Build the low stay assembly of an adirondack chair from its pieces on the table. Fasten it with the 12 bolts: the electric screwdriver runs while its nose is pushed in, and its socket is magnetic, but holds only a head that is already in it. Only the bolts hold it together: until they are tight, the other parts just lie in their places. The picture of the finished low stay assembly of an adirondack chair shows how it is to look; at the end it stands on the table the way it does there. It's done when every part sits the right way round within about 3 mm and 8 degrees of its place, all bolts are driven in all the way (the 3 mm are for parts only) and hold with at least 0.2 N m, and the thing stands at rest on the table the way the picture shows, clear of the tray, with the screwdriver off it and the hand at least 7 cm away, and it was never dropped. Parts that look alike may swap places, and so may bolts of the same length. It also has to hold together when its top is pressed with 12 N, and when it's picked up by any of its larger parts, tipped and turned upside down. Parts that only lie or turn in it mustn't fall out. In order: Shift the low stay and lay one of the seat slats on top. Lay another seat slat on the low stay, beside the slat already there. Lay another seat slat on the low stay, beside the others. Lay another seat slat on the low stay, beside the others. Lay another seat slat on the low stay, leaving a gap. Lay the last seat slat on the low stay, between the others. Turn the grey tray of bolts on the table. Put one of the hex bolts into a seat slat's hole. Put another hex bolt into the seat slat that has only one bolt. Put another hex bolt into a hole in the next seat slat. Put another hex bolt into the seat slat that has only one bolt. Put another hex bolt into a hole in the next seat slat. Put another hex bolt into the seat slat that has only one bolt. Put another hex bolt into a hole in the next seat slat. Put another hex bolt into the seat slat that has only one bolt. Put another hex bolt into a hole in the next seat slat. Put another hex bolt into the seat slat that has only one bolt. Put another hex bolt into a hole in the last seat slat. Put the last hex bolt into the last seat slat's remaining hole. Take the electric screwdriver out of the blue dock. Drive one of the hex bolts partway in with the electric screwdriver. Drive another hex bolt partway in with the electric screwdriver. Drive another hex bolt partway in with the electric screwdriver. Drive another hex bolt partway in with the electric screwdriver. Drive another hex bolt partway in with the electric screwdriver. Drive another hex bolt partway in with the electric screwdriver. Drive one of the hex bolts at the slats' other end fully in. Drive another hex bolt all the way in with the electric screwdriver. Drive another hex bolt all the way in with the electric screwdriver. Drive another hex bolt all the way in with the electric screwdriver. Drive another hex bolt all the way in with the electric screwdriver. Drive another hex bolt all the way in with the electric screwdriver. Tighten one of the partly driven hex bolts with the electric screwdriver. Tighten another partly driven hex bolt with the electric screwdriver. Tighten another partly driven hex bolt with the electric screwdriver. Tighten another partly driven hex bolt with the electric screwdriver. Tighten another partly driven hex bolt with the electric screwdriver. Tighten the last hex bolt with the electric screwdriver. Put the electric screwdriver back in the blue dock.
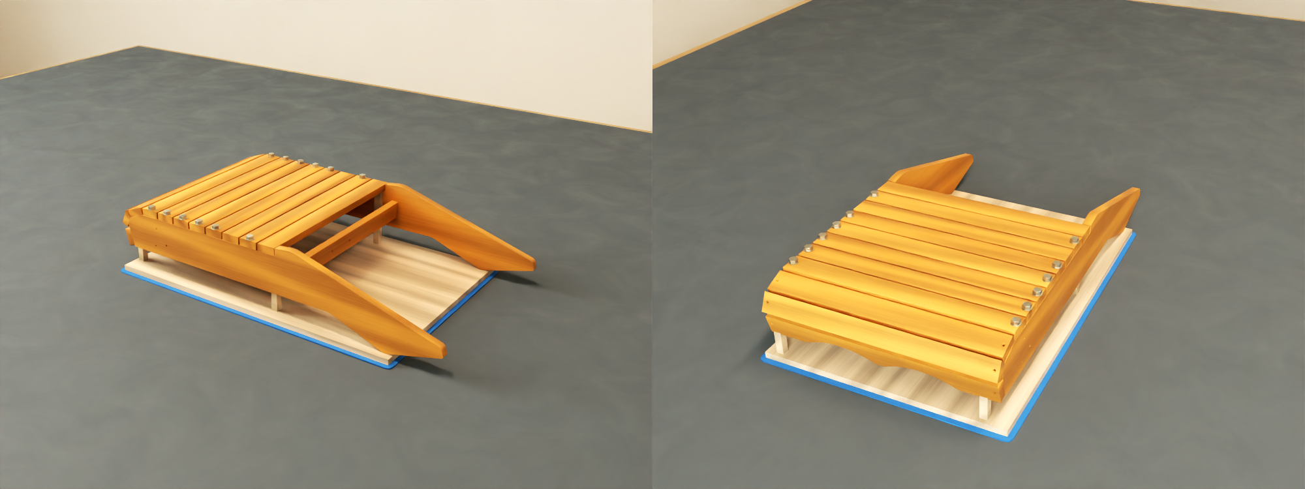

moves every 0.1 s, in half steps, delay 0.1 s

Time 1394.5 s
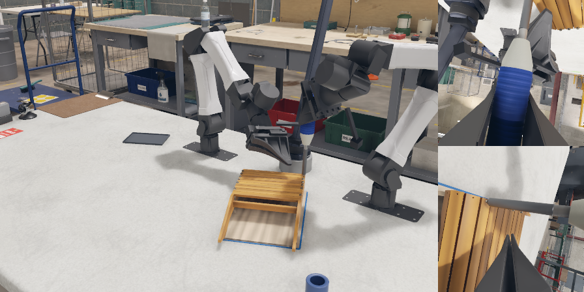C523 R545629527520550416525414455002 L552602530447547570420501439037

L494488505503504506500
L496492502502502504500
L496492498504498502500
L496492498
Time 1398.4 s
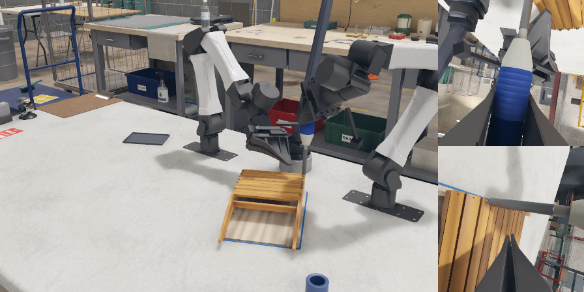C523 R545629527520550416525414455002 L552602530447547570421502439037

L503532490496498482500
L505532489496496482500
L507532489494496482500
hold
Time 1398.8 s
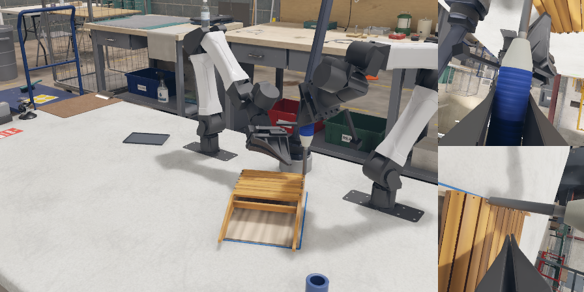C523 R545629527520550416525414455002 L552603530448548571421505439037

L507530489494498484500
hold
hold
L505530487
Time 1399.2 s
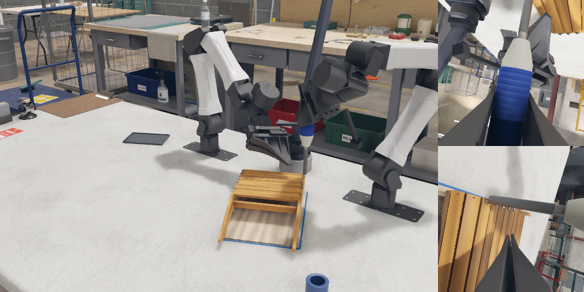C523 R545629527520550416525414455002 L552603530448549570421506438037

hold
hold
hold
hold
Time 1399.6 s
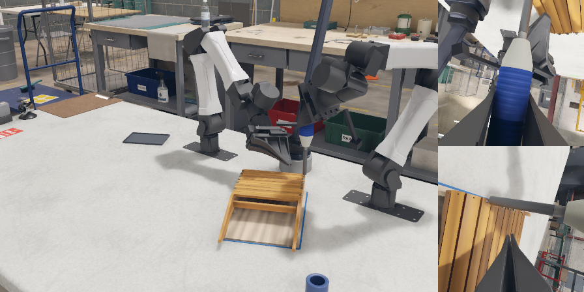C523 R545629527520550416525414455002 L551603529448549570421506438037

hold
L509532491
L511534491
L509534487492496485500
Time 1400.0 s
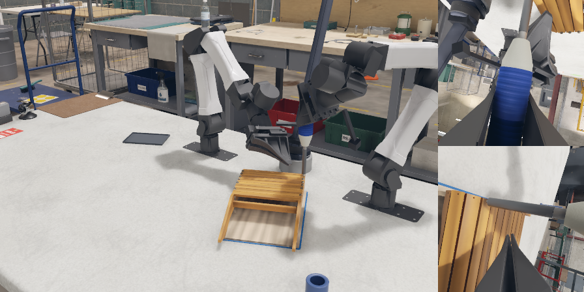C523 R545629527520550416525414455002 L551603530449548571421507439037

hold
L501532488493498489500
hold
L496504498
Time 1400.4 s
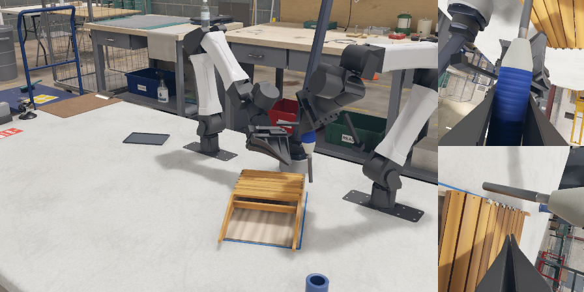C523 R545629527520550416525414455002 L553608528451554569423511437037

L496496502
hold
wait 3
L494494503502504504500
hold
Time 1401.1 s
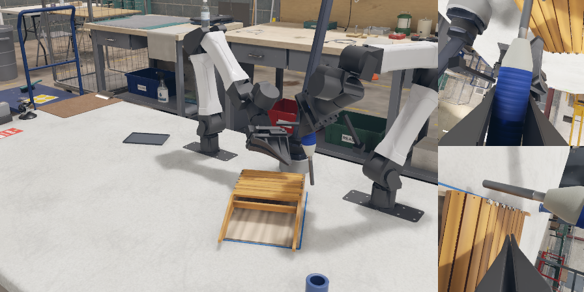C523 R545629527520550416525414455002 L553608527452555568424511437037

hold
hold
L494490505
L494490505
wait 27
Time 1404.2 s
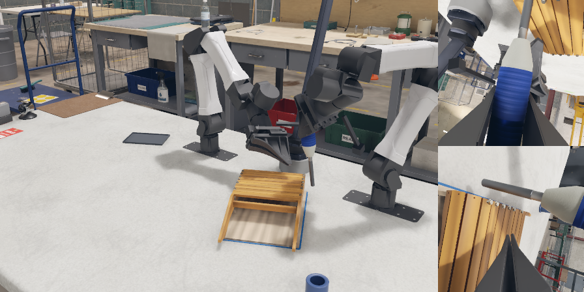C523 R545629527520550416525414455002 L552609527453556568423512437037

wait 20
L496488502501502508500
L498486502499502510500
L499474506500502516500
L495456513502504524500
L494444519505506530500
L492438521505508532500
L490438521507508531500
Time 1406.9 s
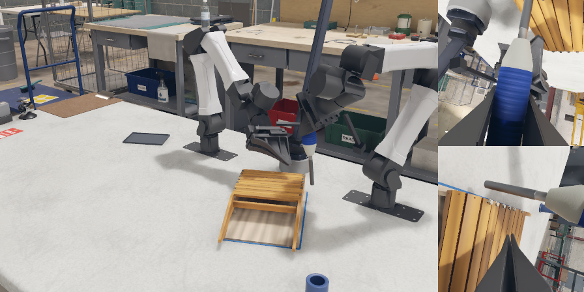C523 R545629527520550416525414455002 L553607527451555567423508437037

L488440521507508531500
L492442519503506532500
L499444514497506534500
L508442515494504537500
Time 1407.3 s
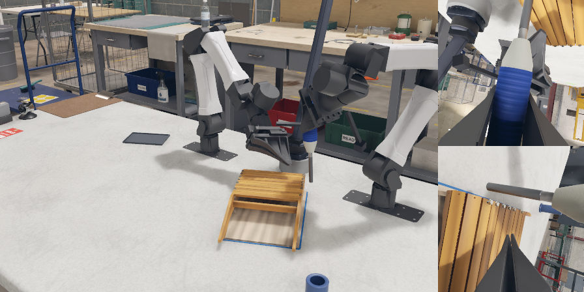C523 R545629528520550416525414455002 L554606528449553568422505437037

L514436517490504543500
L520434518489504545500
L524434518487504548500
L520442514488504541500
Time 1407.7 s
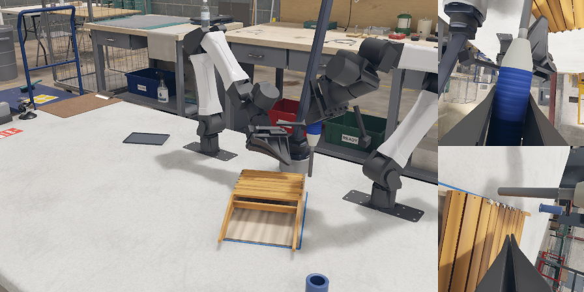C523 R545629528520550416525414455002 L557601529442550565423492437037

hold
L491454513501510526500
L472442519509520525500
L456436523515524525500
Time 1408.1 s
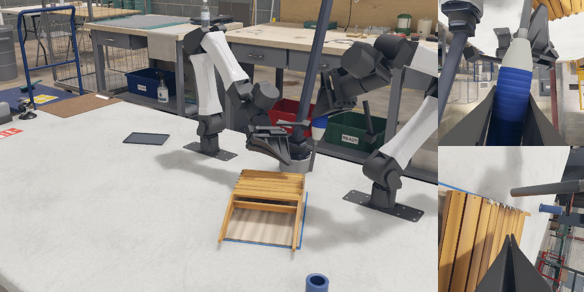C523 R545629528520550416525414455002 L560598530438548562424483437037

L450432525519526524500
L450436523519524524500
L454444521514520523500
L463456514512514517500
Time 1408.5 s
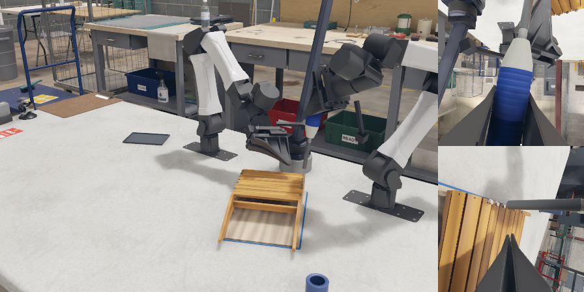C523 R545629528520550416525414455002 L555597532443544570420489441037

L475474507509508509500
L486488501508500503500
L496500496508496497500
L500506496507494493500
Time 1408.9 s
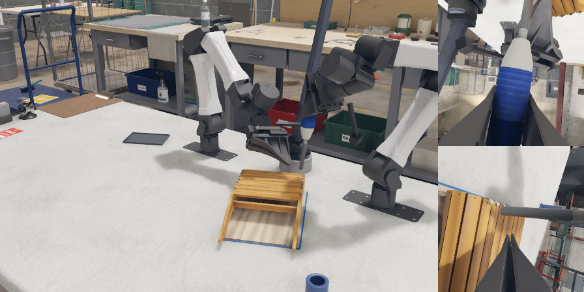C523 R545629528520550416525414455002 L553598531445544571419493442037

L500510496507494491500
L500510498507494491500
L498506498507496493500
hold
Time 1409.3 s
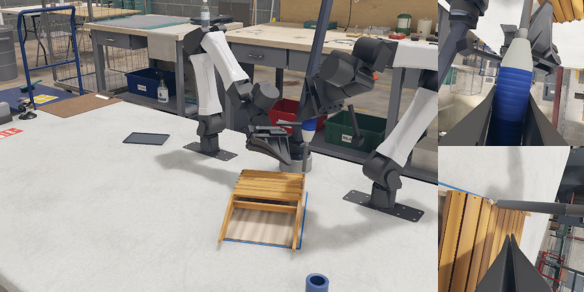C523 R545629528520550416525414455002 L554600530445546570421498439037

hold
hold
L496494502
hold
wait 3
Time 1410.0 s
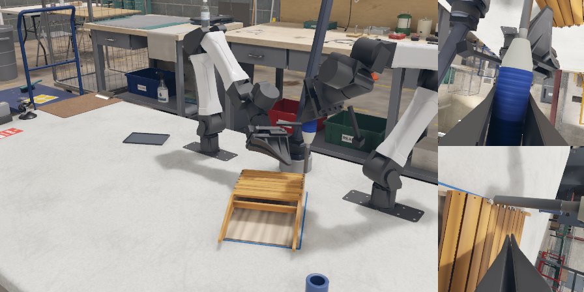C523 R545629528520550416525414455002 L554600530446547570421500439037

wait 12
R495504507500504500500
hold
hold
hold
hold
hold
hold
L496488502503500506500
L499476508501502514500
L499464512500504522500
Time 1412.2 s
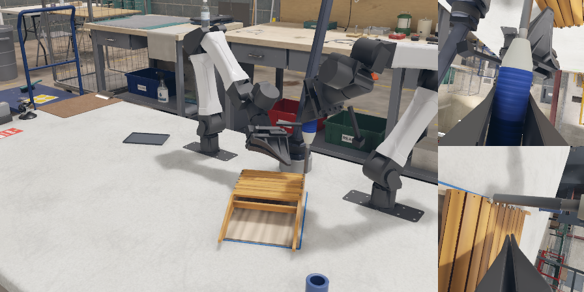C523 R544629527520550416525414455002 L554601530446547570421500439037

L501460512500506522500
L497460512500506522500
L489456509
L481454508504508516500
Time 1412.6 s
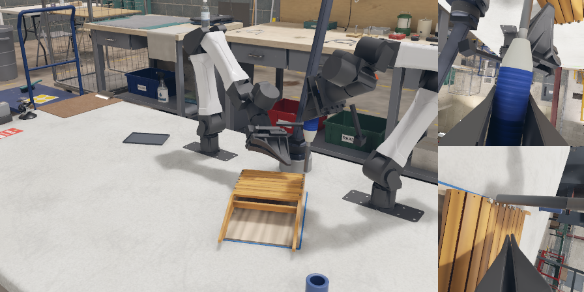C523 R544630527520550416525414455002 L555599531445546570421497439037

L481468510505508512500
L483484512505510510500
L487492513505512508500
L489494515505512510500
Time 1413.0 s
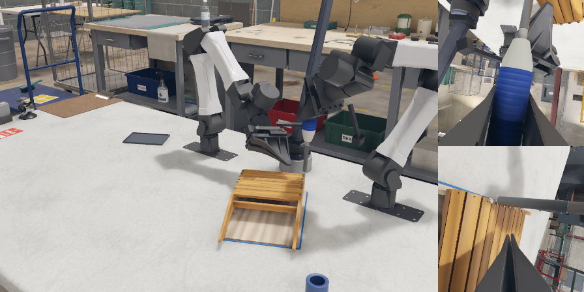C523 R544630527520550416525414455002 L554599531446546570420498440037

L489494513505510510500
hold
L491490513505508510500
L491488511
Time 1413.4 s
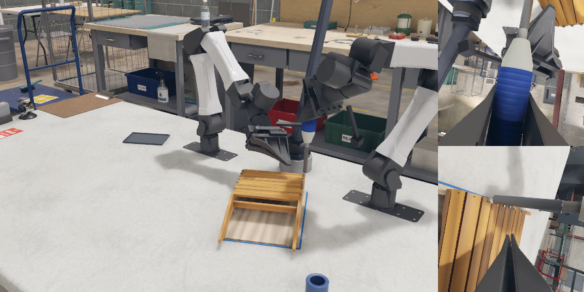C523 R544630527520550416525414455002 L554600531448547571419500441037

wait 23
L491484509
L495474511504506518500
L499464510500506522500
L501462512
L501460512500506522500
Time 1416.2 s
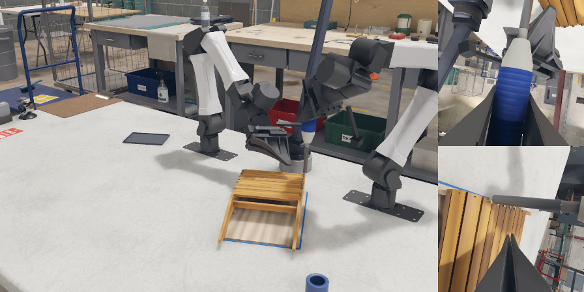C523 R544630528520550416525414455002 L554600531448547572419499442037

L498452516502506522500
L494446517502508522500
L487462511504506516500
L484480506507504509500
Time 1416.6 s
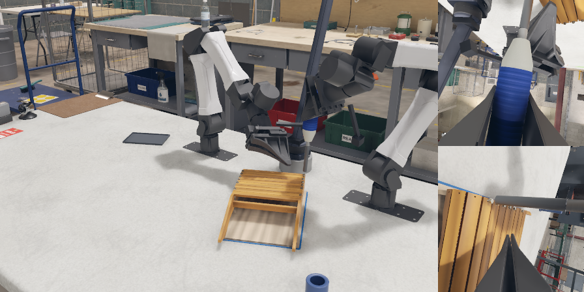C523 R544630528520550416525414455002 L554599532447546571419496442037

L482490502507502507500
L482494500509502505500
L484492502
hold
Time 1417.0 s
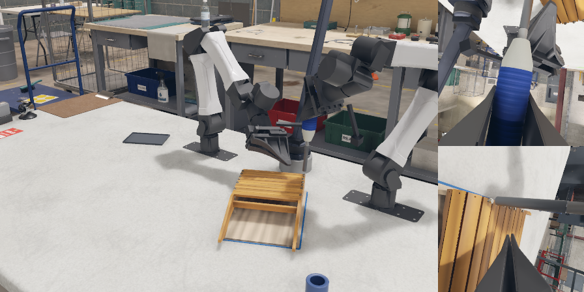C523 R544630528520550416525414455002 L554600531448546571419498442037

L488488503
hold
hold
hold
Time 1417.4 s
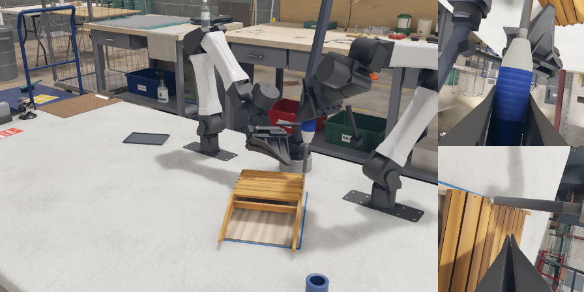C523 R544630528520550416525414455002 L553600531448547571419499442037

hold
hold
hold
L491486507507504509500
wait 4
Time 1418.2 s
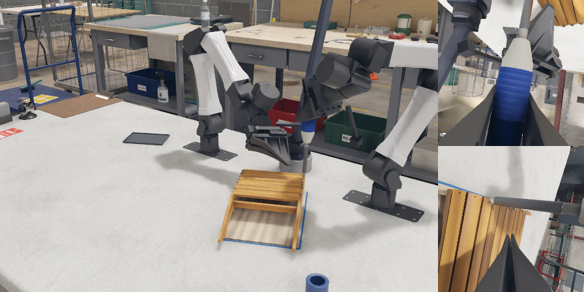C523 R544630528520550416525414455002 L553600531448547572419499442037

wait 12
L491482509505504512500
L491476511505506514500
L493470515504508516500
L493468515504508518500
L493468513502510518500
hold
hold
L493468515
hold
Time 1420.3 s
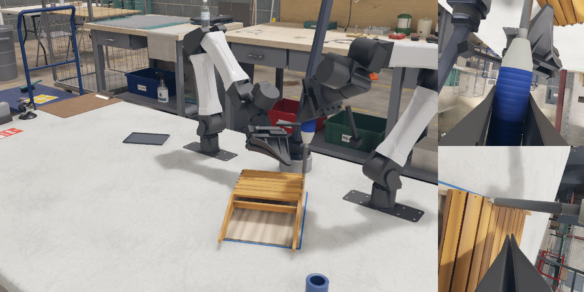C523 R544630528520550416525414455002 L553600531449547572418498443037

L491472513
L489476509505506512500
L487478507505506510500
L484482506507506507500
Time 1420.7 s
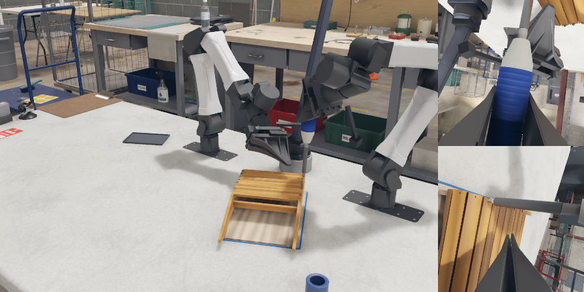C523 R544630528520550416525414455002 L553600531449547572418498443037

L484484506507506505500
L486484505505506506500
hold
L491478507
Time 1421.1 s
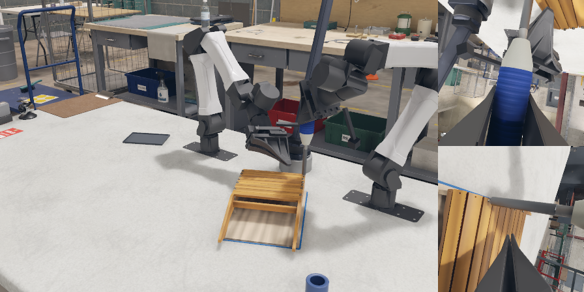C523 R544630528520550416525414455002 L552602531451548573418501443037

hold
hold
L493478507503504510500
hold
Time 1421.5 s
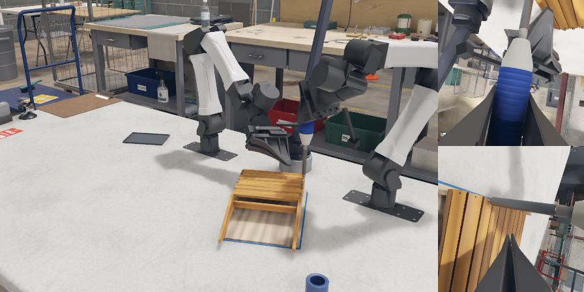C523 R544630528520550416525414455002 L552602531451548573417501444037

hold
hold
hold
hold
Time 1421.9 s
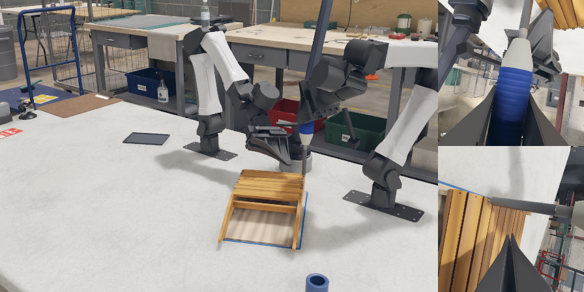C523 R544630528520550416525414455002 L552602531451548573418501443037

hold
hold
hold
hold
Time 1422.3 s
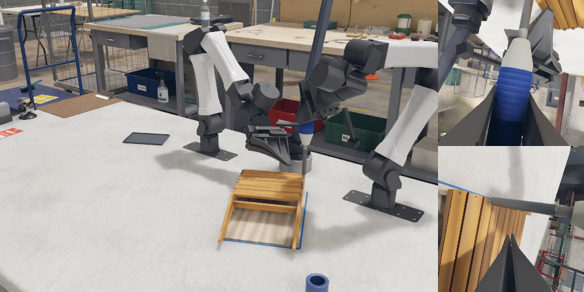C523 R544630528520550416525414455002 L552602531451548573418501443037

hold
hold
hold
hold
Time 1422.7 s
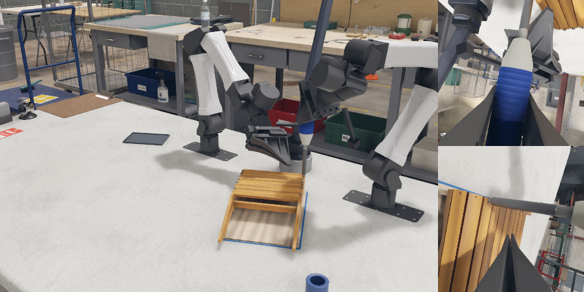C523 R544630528520550416525414455002 L552602531451548573418501443037

hold
hold
hold
hold
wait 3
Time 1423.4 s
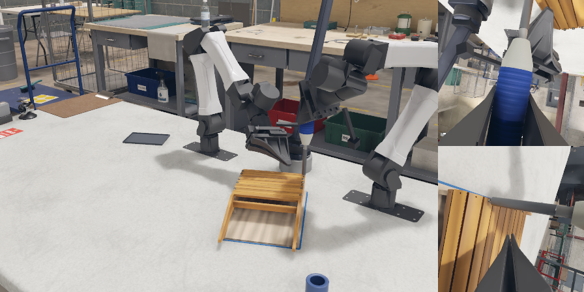C523 R544630528520550416525414455002 L552602531451548573418501443037

hold
hold
hold
hold
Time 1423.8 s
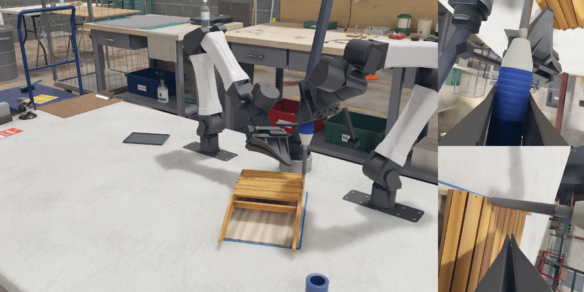C523 R544630528520550416525414455002 L552602531451548573418501443037

hold
hold
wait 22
L494482505503504508500
L496488502501502506500
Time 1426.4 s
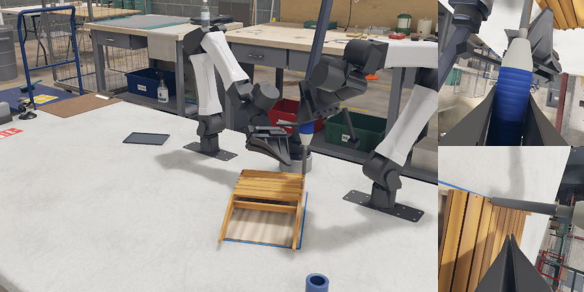C523 R544630528520550416525414455002 L552602531451548573417502444037

L500496500500500502500
L504506498498500496500
L504514496497498492500
L503524494497498486500
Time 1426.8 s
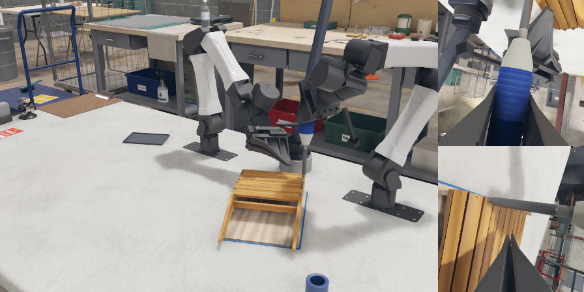C523 R544630528520550416525414455002 L552602531451548573418502443037

L501528490496498484500
L501534488496498482500
L503536488496498480500
L505534487
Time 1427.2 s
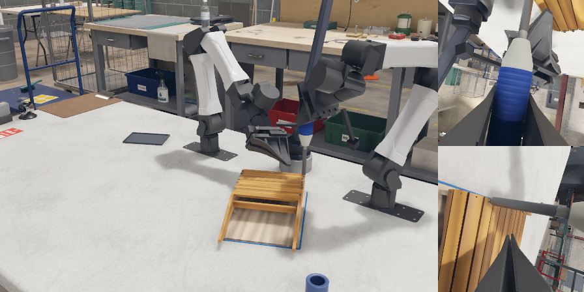C523 R544630528520550416525414455002 L551603530452548573418504443037

L505532487494498482500
L507530489
hold
hold
